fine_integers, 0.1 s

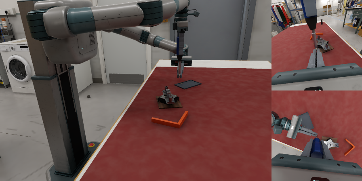R 586 202 244, 0 0 -100, 28 -96 0, 34. L 585 214 100, 0 -92 -39, -100 0 0, 3. Base. Camera 672 -957 488, -28 88 -38, 96 27 -6
58638,20155,24401,-31070,-4484,26,3419,58526,21424,10043,14934,-14935,9904,287,0,0,0

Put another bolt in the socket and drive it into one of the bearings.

58619,20021,24383,-31291,2620,31,2422,58532,21446,10183,14903,-14889,9947,24,3,-1,2
